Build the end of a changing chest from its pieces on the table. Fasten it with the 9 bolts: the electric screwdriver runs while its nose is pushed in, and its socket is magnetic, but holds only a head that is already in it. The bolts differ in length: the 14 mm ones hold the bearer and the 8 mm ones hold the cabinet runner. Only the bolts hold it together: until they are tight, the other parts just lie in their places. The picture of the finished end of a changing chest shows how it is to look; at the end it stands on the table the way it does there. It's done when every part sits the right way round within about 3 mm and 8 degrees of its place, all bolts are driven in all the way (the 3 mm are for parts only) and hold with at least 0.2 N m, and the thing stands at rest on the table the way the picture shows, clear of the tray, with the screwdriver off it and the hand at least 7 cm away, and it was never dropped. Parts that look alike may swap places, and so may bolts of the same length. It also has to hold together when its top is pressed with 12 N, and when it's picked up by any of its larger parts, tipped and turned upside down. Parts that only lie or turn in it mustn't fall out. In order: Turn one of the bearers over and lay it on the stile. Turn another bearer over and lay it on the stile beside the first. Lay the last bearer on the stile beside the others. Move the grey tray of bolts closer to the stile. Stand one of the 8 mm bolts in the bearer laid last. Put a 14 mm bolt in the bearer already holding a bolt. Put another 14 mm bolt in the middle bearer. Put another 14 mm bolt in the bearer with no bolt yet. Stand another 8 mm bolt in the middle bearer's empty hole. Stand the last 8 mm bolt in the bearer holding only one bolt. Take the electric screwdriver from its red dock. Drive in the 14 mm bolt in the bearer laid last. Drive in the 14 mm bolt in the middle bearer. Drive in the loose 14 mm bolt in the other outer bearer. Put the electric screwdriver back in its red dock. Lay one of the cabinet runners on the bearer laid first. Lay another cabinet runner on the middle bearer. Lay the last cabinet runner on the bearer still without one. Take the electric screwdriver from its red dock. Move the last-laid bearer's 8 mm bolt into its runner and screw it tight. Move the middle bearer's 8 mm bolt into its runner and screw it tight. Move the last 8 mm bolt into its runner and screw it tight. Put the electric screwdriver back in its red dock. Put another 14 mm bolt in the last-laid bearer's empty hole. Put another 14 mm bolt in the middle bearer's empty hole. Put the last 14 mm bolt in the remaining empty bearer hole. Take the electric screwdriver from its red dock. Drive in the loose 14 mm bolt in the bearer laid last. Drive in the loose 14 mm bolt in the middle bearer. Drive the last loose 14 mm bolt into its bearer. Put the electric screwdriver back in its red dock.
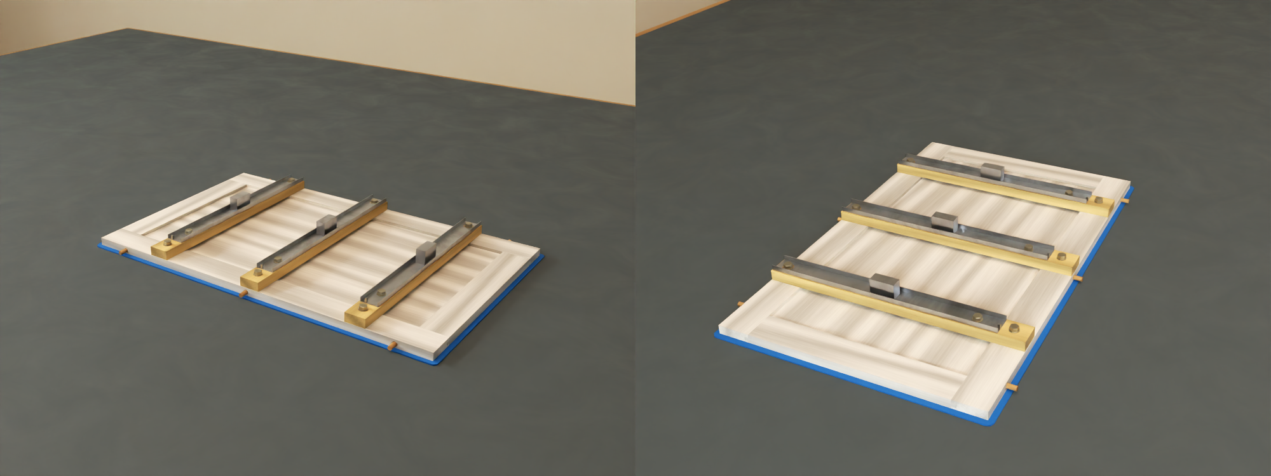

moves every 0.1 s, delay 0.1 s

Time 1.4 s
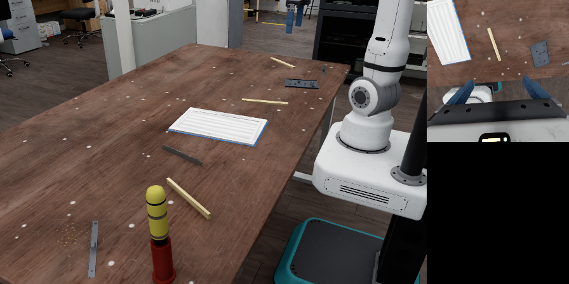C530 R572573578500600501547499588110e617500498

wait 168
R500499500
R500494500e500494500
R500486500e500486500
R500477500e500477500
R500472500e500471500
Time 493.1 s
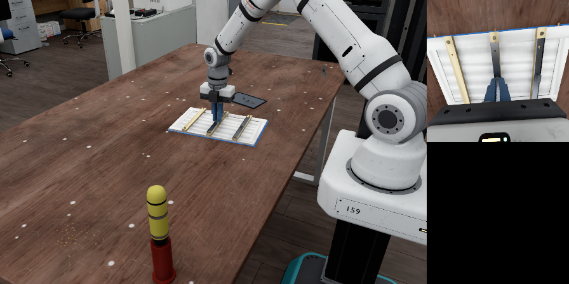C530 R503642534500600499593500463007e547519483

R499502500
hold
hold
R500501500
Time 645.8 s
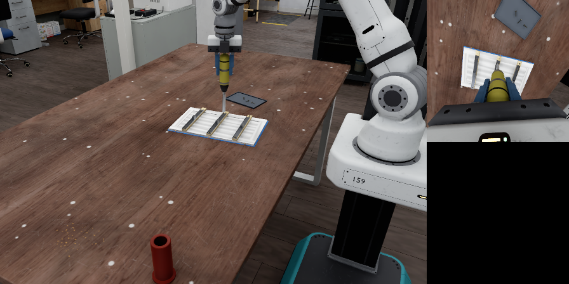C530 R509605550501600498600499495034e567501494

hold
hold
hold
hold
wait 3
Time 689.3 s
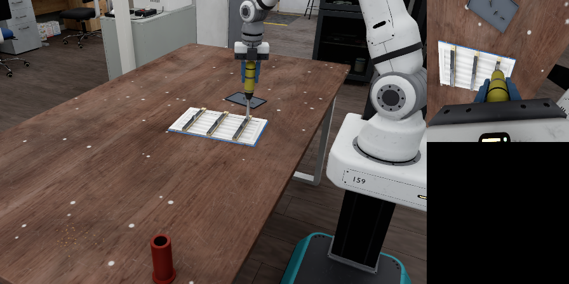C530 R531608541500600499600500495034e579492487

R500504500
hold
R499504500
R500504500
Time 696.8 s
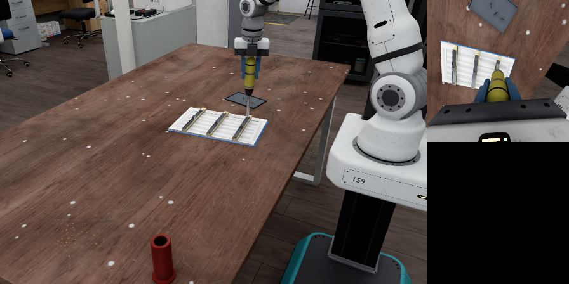C530 R530605541500600498600500495034e580491486

R492473476500495500500
R488473462500492500500
R486475454500489500500
R485479452500488500500
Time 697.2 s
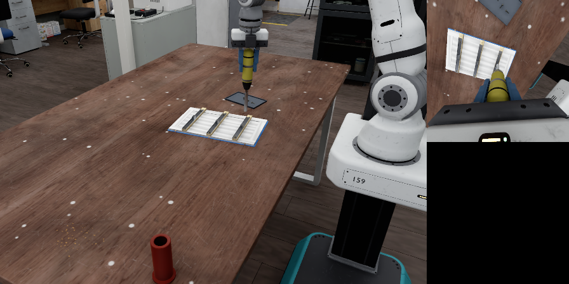C530 R527594530500600498600500503034e584488478

R485481450500487500500
R483483449500487500500
R483485449499487500500
R482486449499486500500
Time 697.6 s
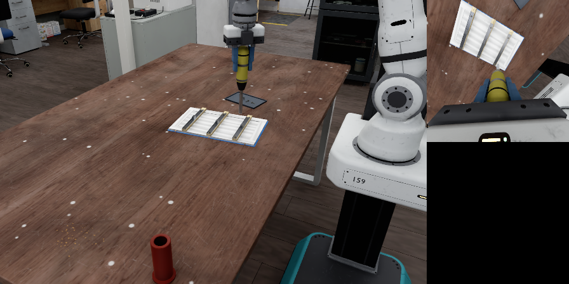C530 R520587510500600499598500521034e588484467

R482486448499485500500
R482486447500485500500
R481489447500485500500
R481491447499485500500
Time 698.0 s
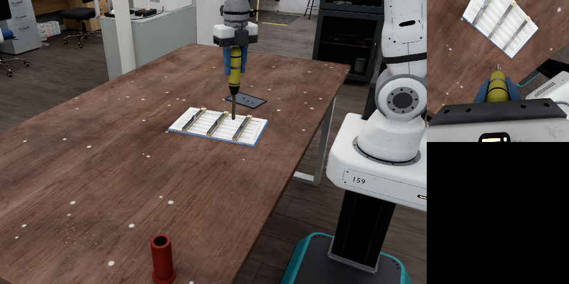C530 R513582489501600499591500540034e590482459

R481495446499485500500
R481496446499485500500
R480495446500485500500
R480494447499486500500
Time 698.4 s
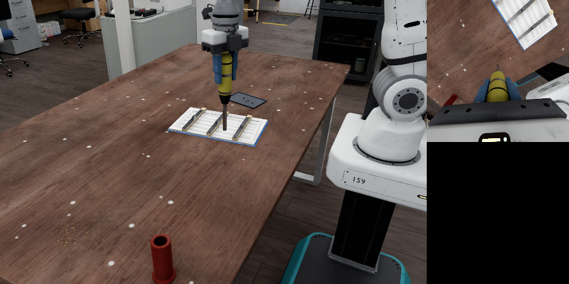C530 R506580467501600499581499559034e589482454

R481495446499486500500
R482496446499486500500
R481498446500487501500
R481498447500487501500
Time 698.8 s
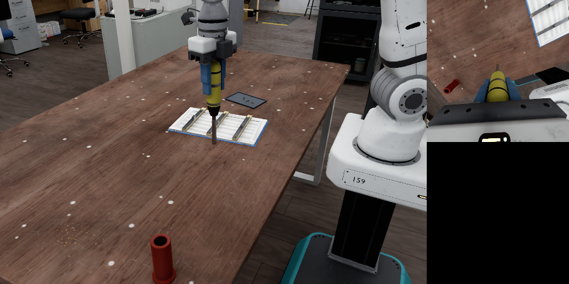C530 R498578445502600499568499573034e584483449

R482497448500488500500
R482497448499488500500
R482498447499489500500
R482500447499489500500
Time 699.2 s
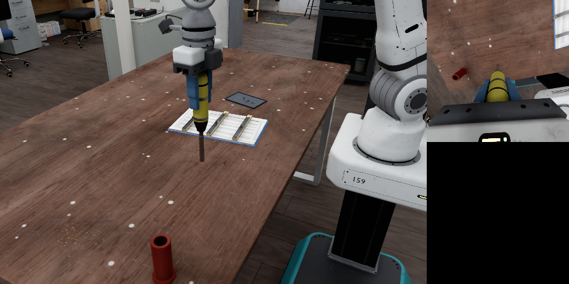C530 R491578424501600500554500584034e577486443

R481501448500490500500
R481503449500490500500
R481503448500490500500
R481503446499491500500
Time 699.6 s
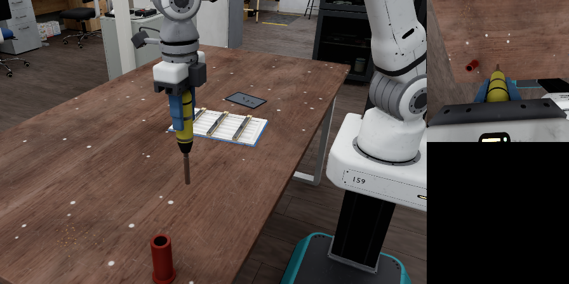C530 R483579403502600500542499591034e567491434

R482504445499492501500
R483506447500493501500
R485508455500493501500
R488510466500495500500
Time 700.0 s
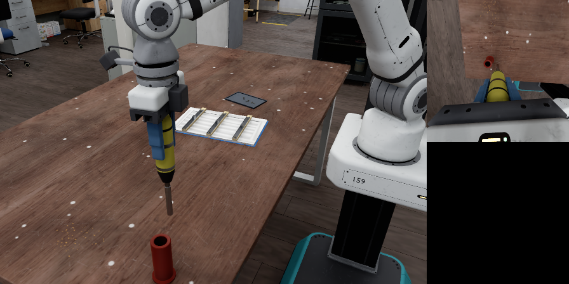C530 R476581381501600501531499595034e557500423

R492510478499497500500
R496508487
R499504495
hold
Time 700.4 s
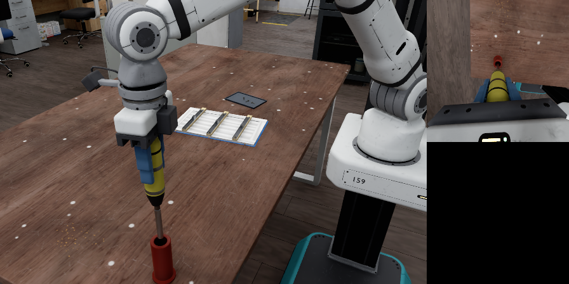C530 R473585372502600500527499596034e552506417

hold
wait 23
R500499500
R500501501
R499505501
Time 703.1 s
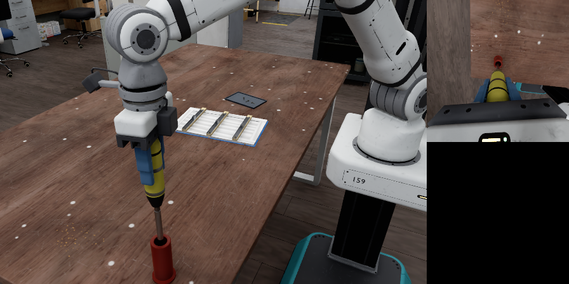C530 R473585372501600500527500596034e552506417

R498509502
R498514501
R499519500
R500524499
